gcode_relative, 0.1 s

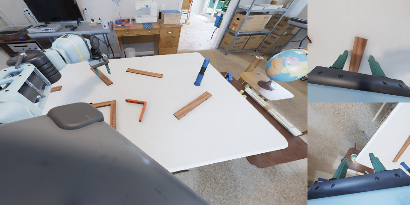R 415 -310 1049, 21 0 -98, 0 100 0, 62. L 500 682 829, 0 0 -100, -98 19 0, 62. Base. Head 35 50. Camera 194 44 1254, 53 37 -77, 57 -82 0

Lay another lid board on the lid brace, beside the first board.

T2 G91 G1 X0.2 Y1.4 Z-2.0 A0.0 B0.0 C0.0 S58.1
